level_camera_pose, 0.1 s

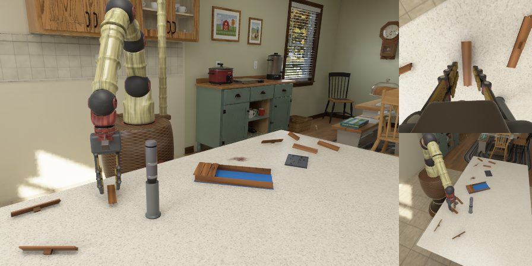R -296 424 859, 1 100 0, 94 -1 34, 38. Base. Camera 474, 0 27 96, 100 -2 0
R426606465501600500594499534038 B500500500

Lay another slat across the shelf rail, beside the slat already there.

R426607465501600500594499534038
